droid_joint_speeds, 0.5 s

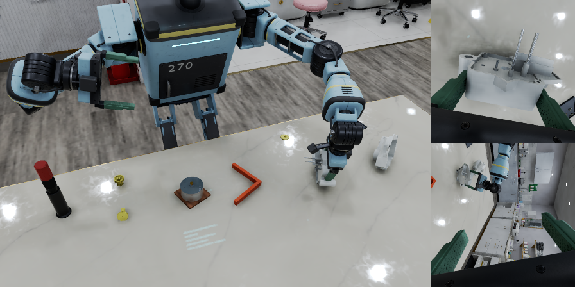R joints 76 64 -18 106 134 -68 40, 473 -262 465, 23 95 -22, -14 25 96, 110. L joints 109 31 -102 55 -86 95 -92, 578 330 86, -30 14 -94, -84 43 33, 93. Torso joints 423. Camera 1219 -309 910, -70 25 -67, 34 94 0

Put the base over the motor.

[0.53, -0.58, -0.73, -0.33, -0.29, -0.40, 0.20, 0.00, -0.02, -0.01, 0.00, -0.02, 0.00, -0.01, -0.01, 0.25, 0.005]
